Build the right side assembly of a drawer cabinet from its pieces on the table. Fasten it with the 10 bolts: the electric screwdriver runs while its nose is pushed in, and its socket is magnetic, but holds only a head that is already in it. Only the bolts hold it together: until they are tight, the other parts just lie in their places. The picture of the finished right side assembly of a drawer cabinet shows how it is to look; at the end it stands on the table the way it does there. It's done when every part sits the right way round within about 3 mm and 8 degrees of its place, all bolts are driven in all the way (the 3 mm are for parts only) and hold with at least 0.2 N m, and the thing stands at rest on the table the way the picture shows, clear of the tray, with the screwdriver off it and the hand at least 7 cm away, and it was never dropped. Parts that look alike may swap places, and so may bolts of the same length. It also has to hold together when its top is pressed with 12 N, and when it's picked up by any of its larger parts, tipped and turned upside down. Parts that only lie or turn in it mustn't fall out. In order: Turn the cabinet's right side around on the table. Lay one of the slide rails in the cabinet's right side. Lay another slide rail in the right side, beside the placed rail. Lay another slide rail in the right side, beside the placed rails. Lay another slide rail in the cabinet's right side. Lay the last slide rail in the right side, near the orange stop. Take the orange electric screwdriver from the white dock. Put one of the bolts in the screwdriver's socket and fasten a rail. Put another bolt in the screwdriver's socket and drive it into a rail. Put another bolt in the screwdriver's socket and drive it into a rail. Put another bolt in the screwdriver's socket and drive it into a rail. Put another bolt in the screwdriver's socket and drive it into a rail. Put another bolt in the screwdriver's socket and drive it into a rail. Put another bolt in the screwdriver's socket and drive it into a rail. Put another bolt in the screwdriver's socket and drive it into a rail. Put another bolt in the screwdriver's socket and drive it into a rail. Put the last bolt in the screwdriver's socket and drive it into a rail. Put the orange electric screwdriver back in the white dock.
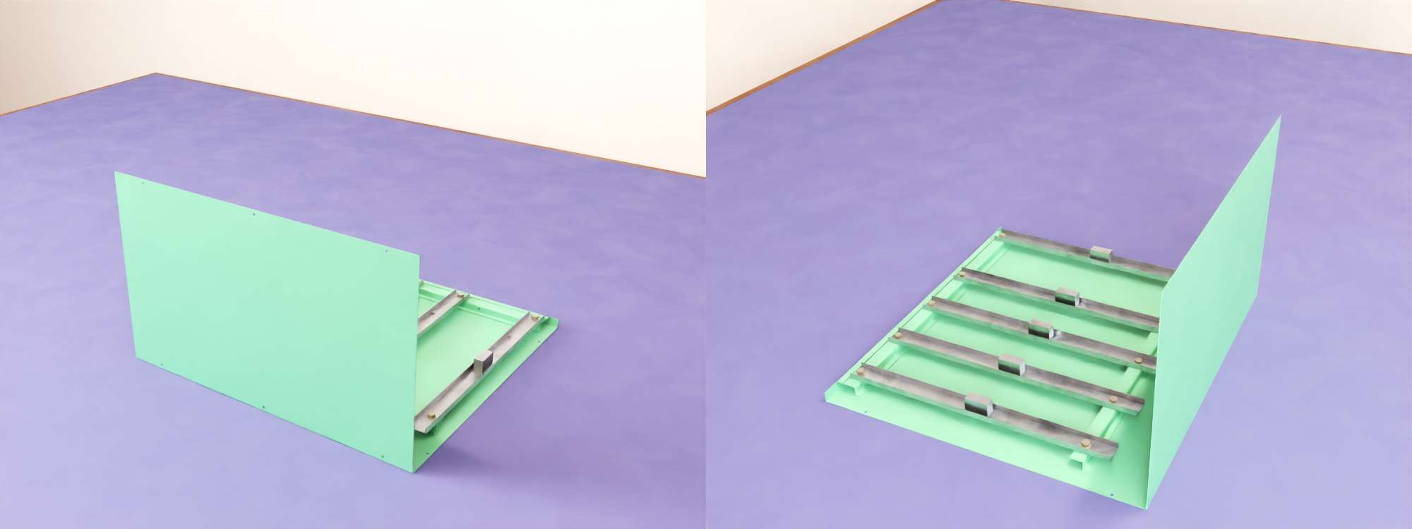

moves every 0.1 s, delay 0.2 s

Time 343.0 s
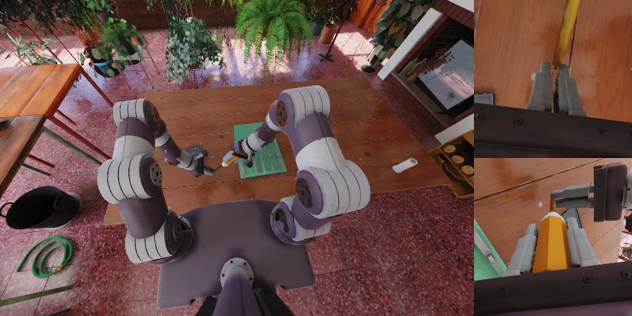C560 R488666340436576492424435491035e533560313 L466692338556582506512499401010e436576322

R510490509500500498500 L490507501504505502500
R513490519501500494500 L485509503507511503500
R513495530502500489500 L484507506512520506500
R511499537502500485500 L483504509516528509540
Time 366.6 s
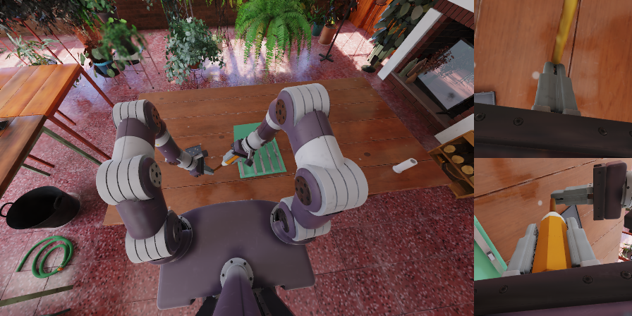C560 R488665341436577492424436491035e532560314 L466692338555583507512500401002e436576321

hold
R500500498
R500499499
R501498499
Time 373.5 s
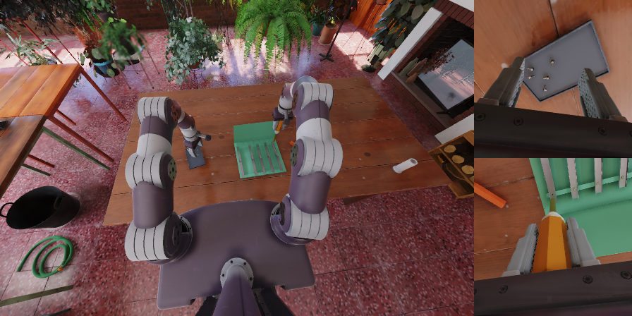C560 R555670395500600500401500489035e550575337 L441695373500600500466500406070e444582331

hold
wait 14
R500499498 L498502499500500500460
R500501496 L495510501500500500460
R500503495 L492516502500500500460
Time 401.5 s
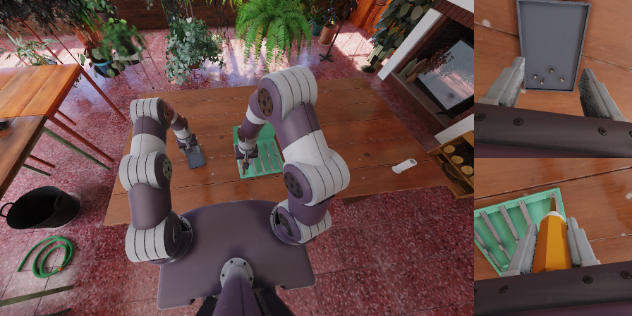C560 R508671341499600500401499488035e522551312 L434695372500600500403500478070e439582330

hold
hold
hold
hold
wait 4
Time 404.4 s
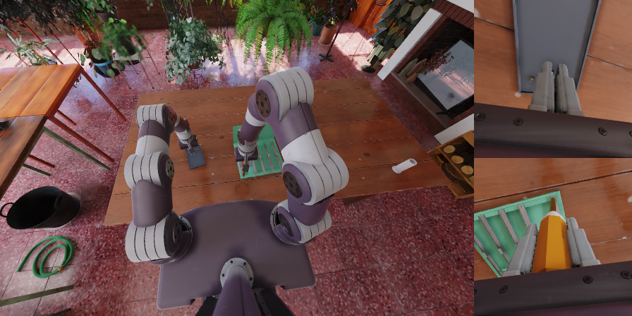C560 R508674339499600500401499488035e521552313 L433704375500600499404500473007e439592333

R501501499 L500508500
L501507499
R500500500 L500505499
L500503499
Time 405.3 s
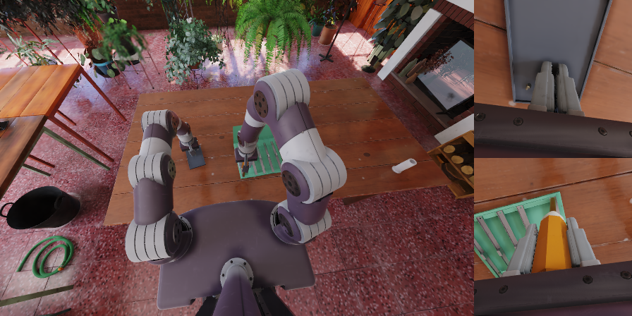C560 R508676340499600500401499488035e521554315 L432709376500600500404500473007e438596334

hold
hold
hold
hold
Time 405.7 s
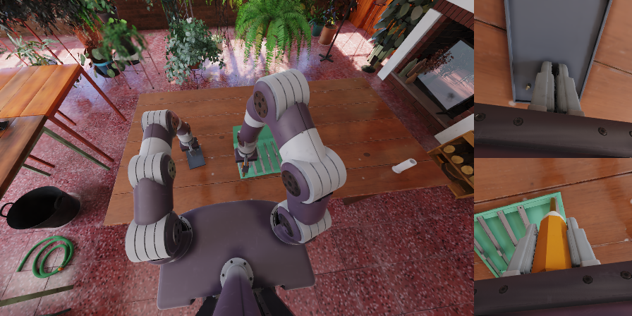C560 R508676340500600500401500488035e520554315 L432709376500600500404500473007e438596334

hold
hold
hold
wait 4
R500499499
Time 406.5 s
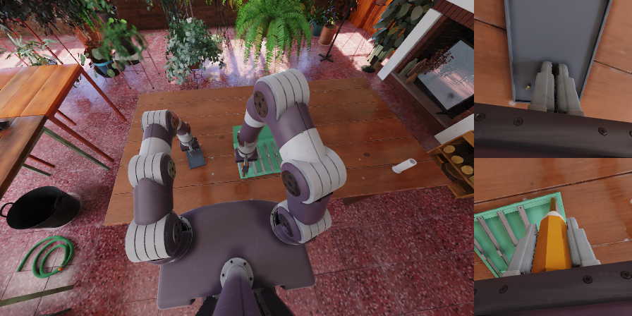C560 R508676340500600500401500488035e520554315 L432709376500600500404500473007e438596334

R500500500
R500502500
R500502499
R500502499
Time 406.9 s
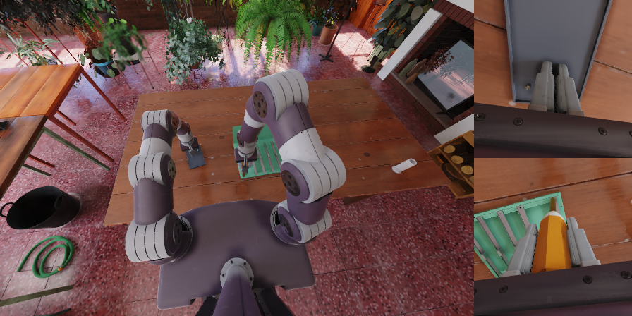C560 R508676340500600500401500488035e520554315 L432709376500600500404500473007e438596334

R500503499
hold
R501501499
hold
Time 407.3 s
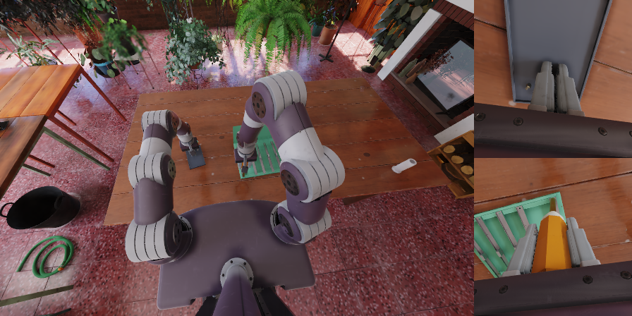C560 R508677340500600500401500488035e520555316 L432709376500600500404500473007e438596335

hold
R501502498
hold
hold
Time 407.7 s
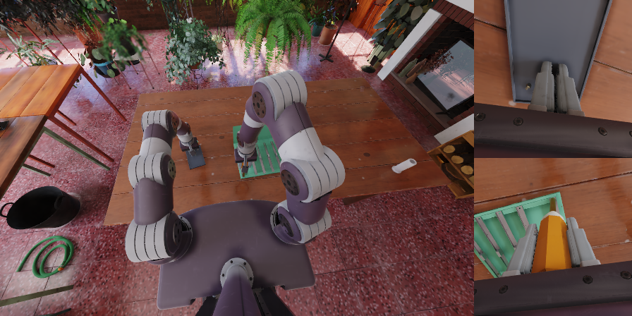C560 R508677340500600501401500488035e520555316 L432709376500600500404500473007e438596335

hold
hold
hold
hold
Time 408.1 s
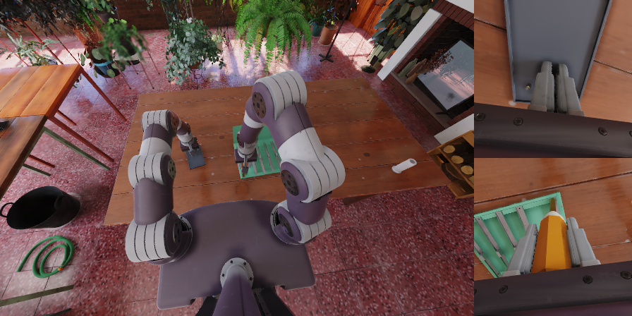C560 R508677340500600501401500488035e520555316 L432709376500600500404500473007e438596335

R500502499
hold
hold
hold
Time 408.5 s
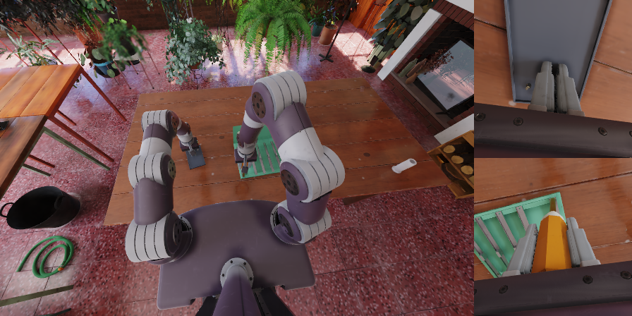C560 R508677340500600500401500488035e520555316 L432709376500600500404500473007e438596335

R500502498
hold
R501501498
hold
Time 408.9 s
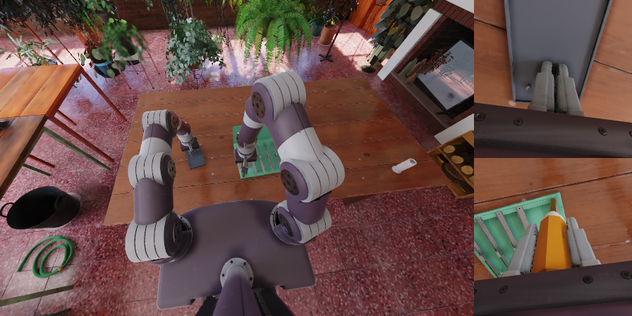C560 R508677340500600501401500488035e519555316 L432709376500600500404500473007e438596335

R501502498
R501502499
hold
hold
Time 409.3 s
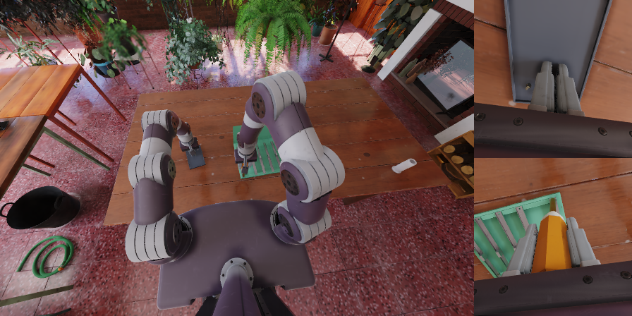C560 R508677340500600501401500488035e520555316 L432709376500600500404500473007e438596335

hold
hold
R500502499
hold
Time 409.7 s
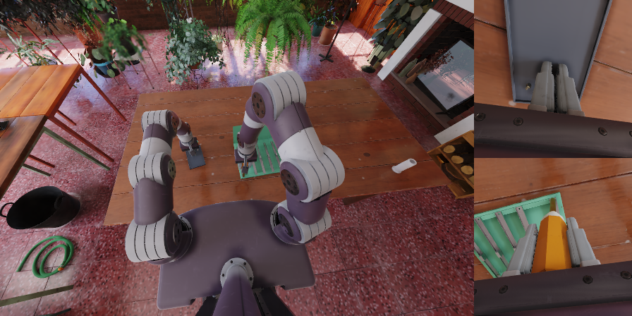C560 R508678340500600500401500488035e520555316 L432709376500600500404500473007e438596335

hold
hold
R501502498
hold
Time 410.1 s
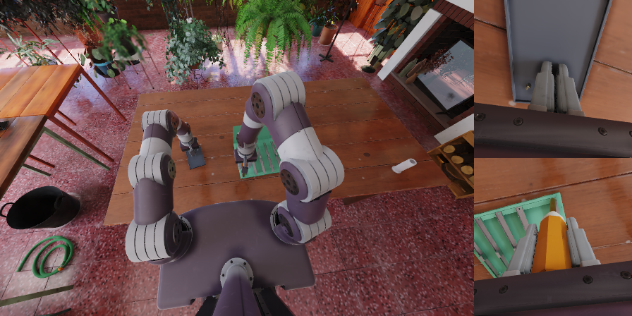C560 R508678340500600500401500487035e520556316 L432709376500600500404500473007e438596335

hold
hold
hold
hold
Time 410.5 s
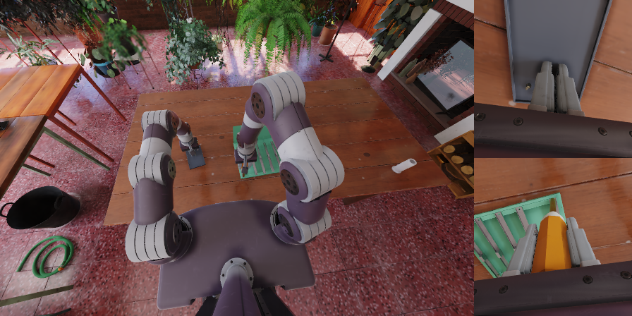C560 R508678340500600500401500488035e519556316 L432709376500600500404500473007e438596335

hold
hold
R501502499
hold
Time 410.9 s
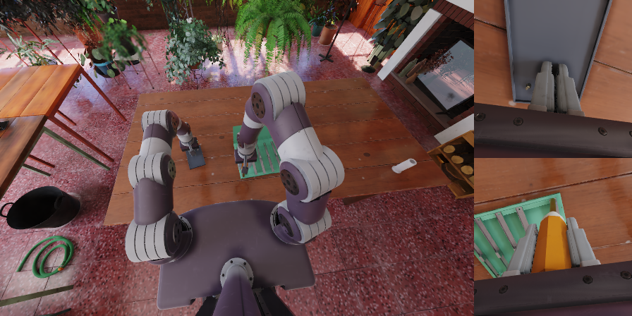C560 R508678340500600500401500488035e520556316 L432709376500600500404500473007e438596335

hold
hold
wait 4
Re502505497
hold
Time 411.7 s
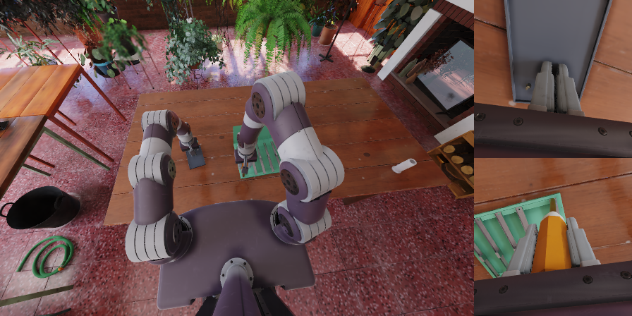C560 R508678340500600500401500488035e520556317 L432709376500600500404500473007e438596335

hold
hold
R501502499
hold
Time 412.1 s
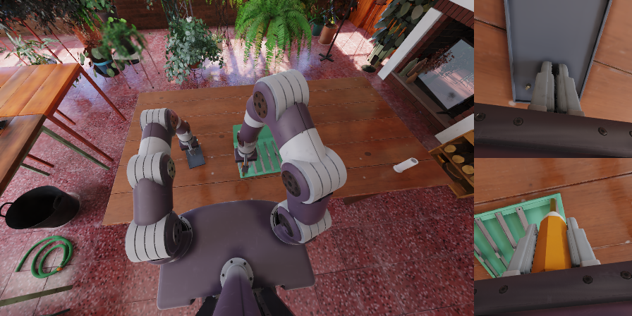C560 R508676340500600500401500488035e520554315 L432707376500600500404500473007e438595334

hold
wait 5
L500500499500500500495
R500500499 L500499499
R500498499
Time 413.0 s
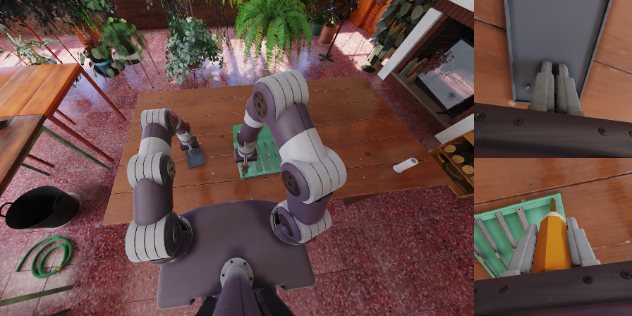C560 R508676340500600500401500488035e520554315 L432707376500600500404500473006e438595334

R502498499500500502500 L500498499
R505500499499500505500
R508500500499500507500
R509500500499500507500
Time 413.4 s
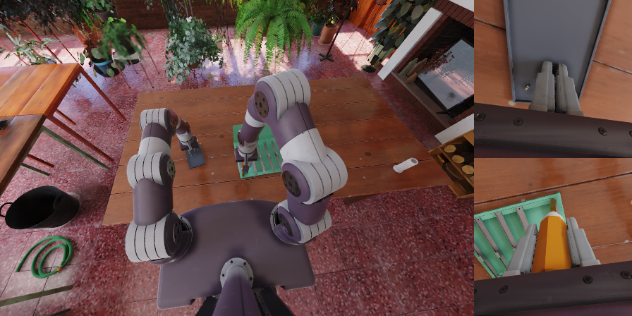C560 R509675340496600500401496488035e522554315 L432707376500600500404500473006e438594334

R510501499499500507500
R511501499499500507500
R512502499499500507500 L501499495
R512502499499500508500 L502499492
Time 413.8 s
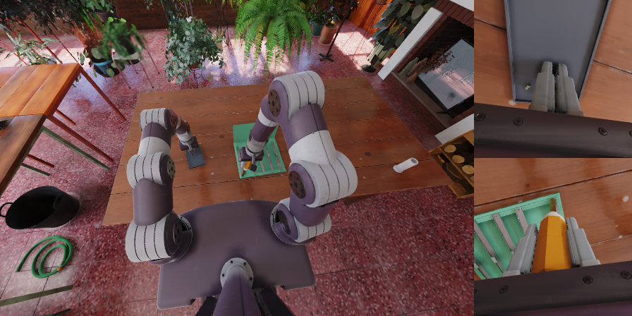C560 R512676340483598498402483488035e530555315 L432707376500600500404500473006e438594334

R511502499499500508500 L503499490
R511503499499500507500 L503499490
R510503499499500506500 L503499489
R508502499499500504500 L503499490
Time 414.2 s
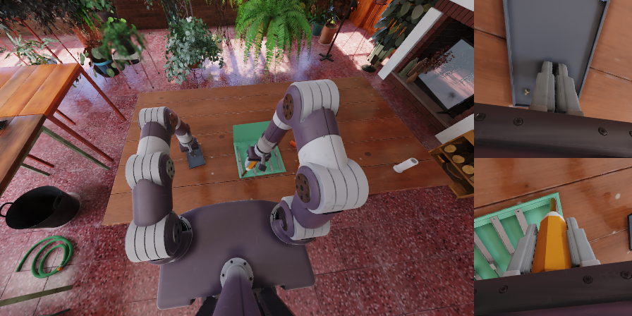C560 R516677341468595497406468489035e538558314 L433707373500600500404500473006e438592333

R506501499499499502500 L501499494
R505500499500499501500 L500499497500500500514
R503498499500500500500 L500499499500500500503
R503495499
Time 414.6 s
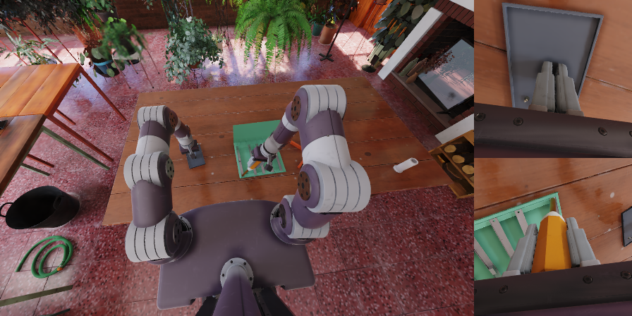C560 R518677341461592496409461489035e542561315 L434707370500600500404500473020e439590333

R502491499
R502489499500500499500
R500491499
R500496499 L500499500
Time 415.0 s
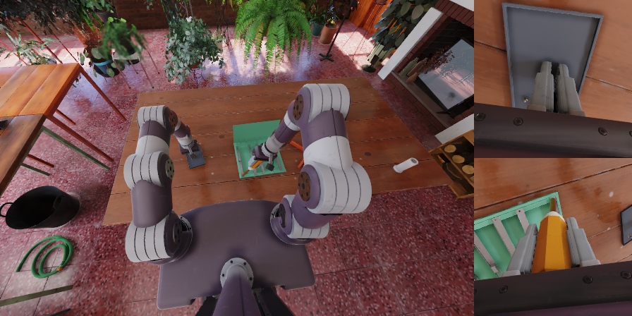C560 R519674341462592496408462489035e542558313 L434707370500600500404500473008e439590333

L499499504
L497500509
L496500512
L497499512
